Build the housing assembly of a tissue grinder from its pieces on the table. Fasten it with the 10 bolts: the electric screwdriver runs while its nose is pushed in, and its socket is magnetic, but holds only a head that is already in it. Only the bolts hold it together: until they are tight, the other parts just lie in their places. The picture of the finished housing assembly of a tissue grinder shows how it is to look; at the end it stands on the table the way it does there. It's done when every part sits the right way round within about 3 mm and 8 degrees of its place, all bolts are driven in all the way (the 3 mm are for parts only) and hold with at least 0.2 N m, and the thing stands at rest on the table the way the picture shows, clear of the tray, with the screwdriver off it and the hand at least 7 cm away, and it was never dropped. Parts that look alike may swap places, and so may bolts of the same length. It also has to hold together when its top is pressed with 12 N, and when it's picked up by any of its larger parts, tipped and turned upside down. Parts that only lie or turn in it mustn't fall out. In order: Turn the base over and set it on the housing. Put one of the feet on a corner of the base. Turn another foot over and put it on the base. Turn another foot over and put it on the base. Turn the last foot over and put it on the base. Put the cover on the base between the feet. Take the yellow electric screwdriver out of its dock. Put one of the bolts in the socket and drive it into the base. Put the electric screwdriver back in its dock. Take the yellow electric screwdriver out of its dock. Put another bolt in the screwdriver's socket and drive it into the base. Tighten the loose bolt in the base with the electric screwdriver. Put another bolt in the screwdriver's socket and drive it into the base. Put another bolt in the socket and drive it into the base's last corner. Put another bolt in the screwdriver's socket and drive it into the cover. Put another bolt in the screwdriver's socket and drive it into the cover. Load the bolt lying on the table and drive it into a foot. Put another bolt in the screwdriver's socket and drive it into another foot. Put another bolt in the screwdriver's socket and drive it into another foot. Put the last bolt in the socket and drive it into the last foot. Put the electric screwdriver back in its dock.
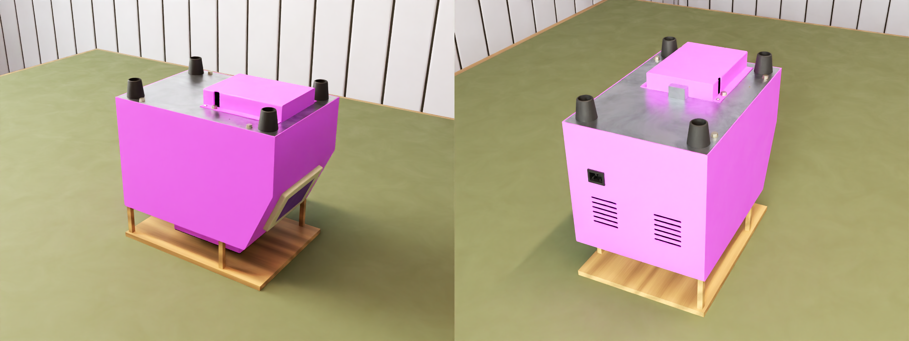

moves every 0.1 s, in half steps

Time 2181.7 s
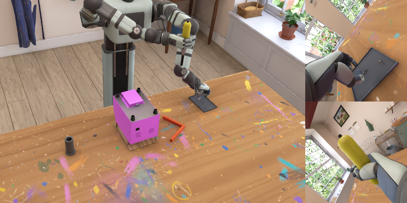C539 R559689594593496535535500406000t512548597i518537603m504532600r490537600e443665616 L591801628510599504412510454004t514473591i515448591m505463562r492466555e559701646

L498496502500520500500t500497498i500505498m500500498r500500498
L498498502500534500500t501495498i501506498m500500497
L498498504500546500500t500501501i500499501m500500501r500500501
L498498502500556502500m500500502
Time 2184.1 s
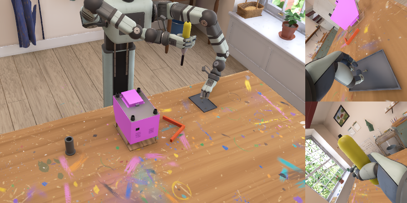C539 R559689594594496535535500406000t512548597i517537603m504532600r490537600e443665616 L592801627496600495558507581004t514473591i515449591m505463562r492466556e584697666

L498498500500560500500
L498498502502554500500
L498498502502542498500
L496498502500528498500
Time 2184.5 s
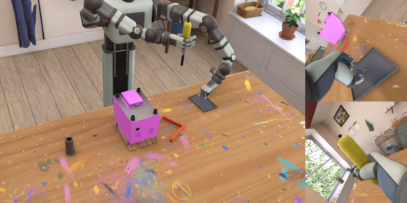C539 R559689594594496535535500406000t512548597i517537603m504532600r490537600e443665616 L592801627495600497583506555004t514473591i515449591m505463562r492466556e585705666

L496498502500516500500
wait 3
Rr501498499
hold
hold
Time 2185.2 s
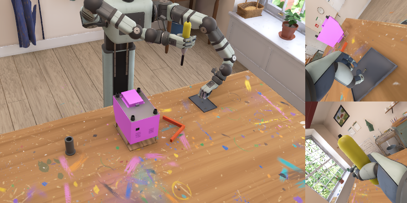C539 R559689594593496535535500406000t512548597i517537603m504532600r490537600e443665616 L592801627495600497585506552004t514473591i515449591m505463562r492466556e585707666

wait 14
Rr500499499
hold
hold
Rr500500501
L496502500
Rr500499500 L496508498
Rr501497499 L496516498
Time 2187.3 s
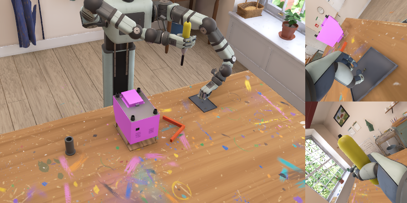C539 R559689594593496535535500406000t512548597i517537603m504532600r490538601e443665616 L592803627495600497586506552004t514473591i515449591m505463562r492466556e585708666

L496522498
L496524500500498500500
Rr500498499 L496522500
L496518500
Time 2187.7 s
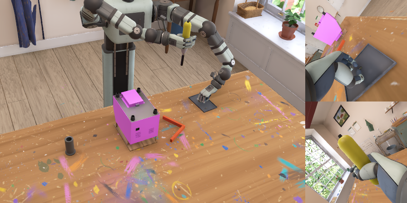C539 R559689594594496535535500406000t512548597i517537603m504532600r490537601e443665616 L591808627495600497585506552004t514473591i515449591m505463562r492466556e586713666

L496512500
hold
L496502502
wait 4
Lt500500501
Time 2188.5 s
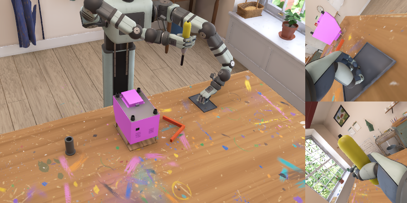C539 R559689594593496535535500406000t512548597i517537603m504532600r490537600e443665616 L591810626495600497585506552003t514472590i515449591m505463562r492466556e586715667

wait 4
L496502502t500497499i500503499m500500499r500500499
L496504502t501495498i501505498m500500497r500500497
Lt501494498i501505498
Lm500500497r500500498
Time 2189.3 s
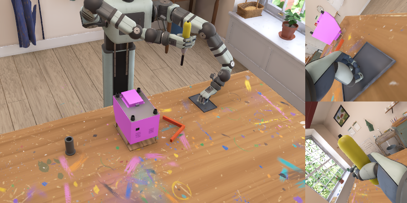C539 R559689594593496535535500406000t512548597i517537603m504532600r490537600e443666616 L591810626495600497585506552000t515468588i516453590m505463560r492466553e586716667

Lt500497500i500502500m500500497r500500498
Li500502500r500500498
Lt500498500i500503500m500500497r500500498
Lt500497499i500503499r500500498
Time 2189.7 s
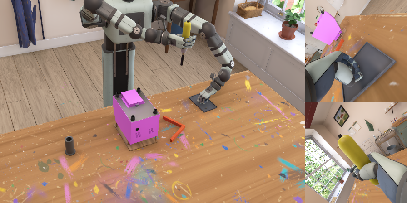C539 R559689594593496535535500406000t512548597i517537603m504532600r490537600e443665616 L591810626495600497585506552000t515466588i516455590m505463556r492466551e586716667

Lm500500498r500500498
L498500502m500500498r500500498
Ri498486492 Lt501497499i501503499m500499498r500499498
hold
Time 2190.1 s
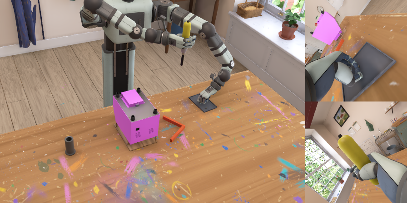C539 R559689594594496535535500406000t512548597i517537602m504532600r490537600e443665616 L591810626495600497585506552000t515466588i516455590m505463553r492465548e586716667

Lr500499499
Ri498487493 Li500504499r500499499
hold
Lt500496499
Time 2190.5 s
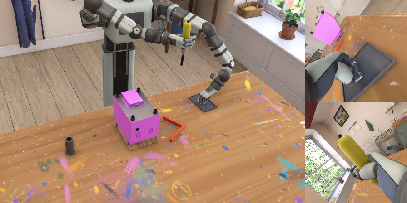C539 R559689594593496535535500406000t512548597i518537603m504532600r490537600e443665616 L591810626494600497585506552000t515466589i516455590m505462553r492464547e586716667

Lt500497499i500503499
Li500502499
Lt500498500m500500501r500500501
Lm500500502r500501502
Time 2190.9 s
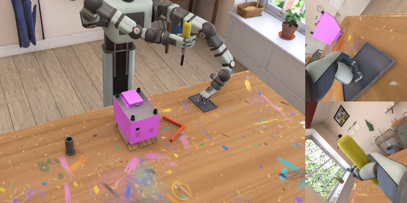C539 R559689594593496535535500406000t512548597i518537603m504532600r490537600e443666616 L591810626494600497585506552000t515466589i516455590m505462553r492464548e586716667

hold
L496500502m500500502
hold
hold
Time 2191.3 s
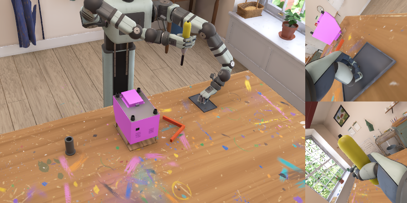C539 R559689594593496535535500406000t512548597i518537603m504532600r490537600e443666616 L591810626495600497585506552000t515466589i516455590m505463556r492465549e586716667

L496498502
Lr500500501
hold
hold
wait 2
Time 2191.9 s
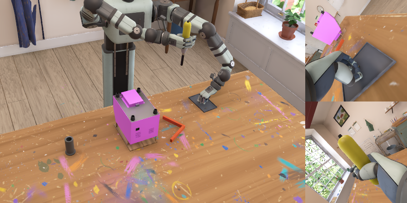C539 R559689594593496535535500406000t512548597i518537603m504532600r490537600e443665616 L591810626495600497585506552000t515466589i516455591m505463556r492465550e586715667

L498496502
hold
L496494502
L496492502t501497499i501504499r500500499
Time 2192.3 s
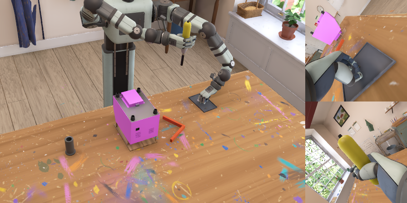C539 R559689594593496535535500406000t512548597i518537603m504532600r490537600e443665616 L591810626495600497585506552000t515466589i516455591m505463556r492465550e586715666

L496490500t501496498i501504498m500500499
L496486500t501495498i501505498m500500498r500499498
L496480502i501505497
L496476502r500499498
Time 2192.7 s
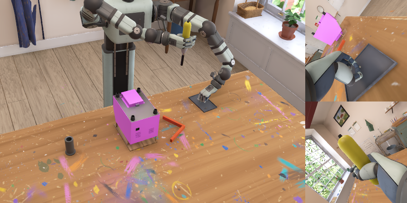C539 R559689594593496535535500406000t512548597i518537603m504532600r490537600e443665616 L591807626495600497585506552000t515466590i516455591m505463554r492464548e586712666

L496472500m500500499
L496474500
hold
hold
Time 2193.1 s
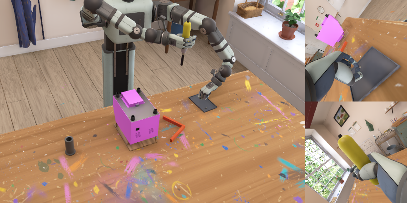C539 R559689594593496535535500406000t512548597i518537603m504532600r490537600e443665616 L591803626495600497585506552000t515466590i517455591m505463553r492464547e585708666

L498498502
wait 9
Rt505514492
hold
hold
hold
hold
hold
hold
hold
hold
L496490502
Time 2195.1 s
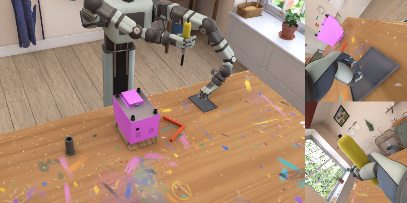C539 R559689594593496535535500406000t512548597i518537603m504532600r490537600e443665616 L591803626495600497585506552000t515466590i517455591m505463553r492464547e585709666

L496480502
L496466502
L496454504
L496448502504496502500
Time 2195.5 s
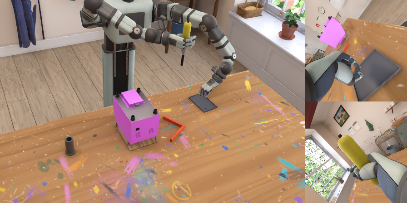C539 R559689594593496535535500406000t512548597i518537603m504532600r490537600e443665616 L591797627495600497585506552000t515466590i517455591m505463553r492464547e585702665

L494450499507494505500
L491460493511490509500
L489472489513486511500
L489480487513484511500
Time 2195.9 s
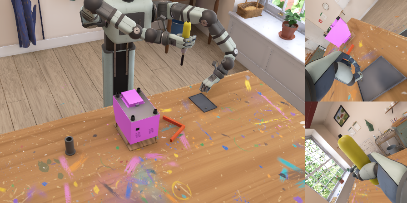C539 R559689594593496535535500406000t512548597i518537603m504532600r490537600e443665616 L590788625489599504580507559000t515466590i517455591m505463553r492464547e584697666

L490484485513484511500
L488484485513484511500
L487484487513484511500
L487484487513484511500
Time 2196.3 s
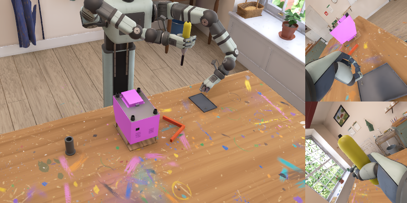C539 R559689594593496535535500406000t512548597i518537603m504532600r490537600e443665616 L588785622480597512572506569000t515466590i517455591m505463553r492464547e586698668

L489486487513484511500t501495497
L489486487511484511500
L489484487511484513500
L489484489511484513500
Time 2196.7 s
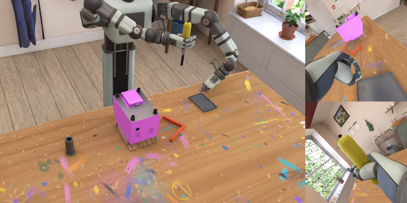C539 R559689594593496535535500406000t512548597i518537603m504532600r490537600e443665616 L586782619469593518563505577000t515466590i517455591m505463553r492464547e587699669

L489486489509484513500
L487486487509484513500
L489486489509484513500
L489484489509486513500
